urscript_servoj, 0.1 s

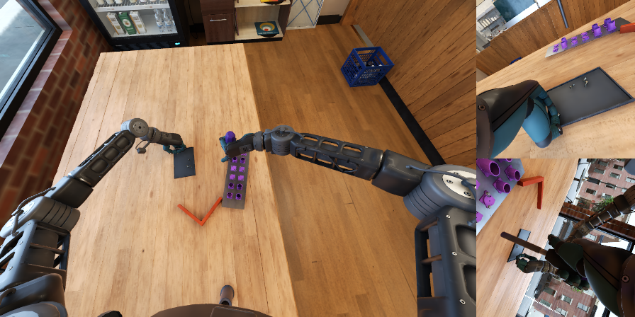R joints 82 30 -105 94 -4 24 -3, 524 107 195, 59 75 -30, -79 61 -4, 0, tips 66 95 79, 21 30 72, 5 27 65, -12 29 63. L joints 35 51 -45 75 92 -64 -58, 537 341 -2, -11 2 -99, -45 89 7, 0, tips 18 -38 106, 19 -51 107, 6 -44 69, -10 -40 61. Torso joints 327. Base. Head 7 66. Camera 220 7 709, 41 5 -91, 12 -99 0
servoj([1.4289, 0.5323, -1.8407, 1.6370, -0.0664, 0.4165, -0.0528]) # right
rq_move(255) # right
set_thumb([0.066, 0.095, 0.079]) # right
set_index([0.021, 0.030, 0.072]) # right
set_middle([0.005, 0.027, 0.065]) # right
set_ring([-0.012, 0.029, 0.063]) # right
servoj([0.6188, 0.8979, -0.7916, 1.3077, 1.6052, -1.1185, -1.0186]) # left
rq_move(255) # left
set_thumb([0.018, -0.038, 0.106]) # left
set_index([0.019, -0.051, 0.107]) # left
set_middle([0.006, -0.044, 0.069]) # left
set_ring([-0.010, -0.040, 0.061]) # left
set_torso([0.327])
set_base([0.000, 0.000, 0.0000])
set_head([0.1224, 1.1442])

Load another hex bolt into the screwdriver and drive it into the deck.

servoj([1.4353, 0.5313, -1.8454, 1.6380, -0.0658, 0.4160, -0.0460]) # right
set_thumb([0.064, 0.096, 0.079]) # right
set_index([0.021, 0.030, 0.067]) # right
set_middle([0.005, 0.030, 0.060]) # right
set_ring([-0.012, 0.032, 0.058]) # right
servoj([0.6174, 0.8975, -0.7926, 1.3064, 1.6040, -1.1171, -1.0203]) # left
set_thumb([0.018, -0.041, 0.105]) # left
set_index([0.020, -0.048, 0.106]) # left
set_middle([0.006, -0.044, 0.067]) # left
set_ring([-0.010, -0.041, 0.059]) # left
